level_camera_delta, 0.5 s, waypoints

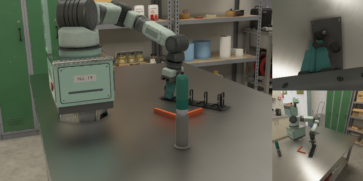R 128 423 1476, -14 99 10, 60 0 80, 4. Camera 449, -1 26 97, 100 3 0

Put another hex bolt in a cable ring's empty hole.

R501497499500500500496
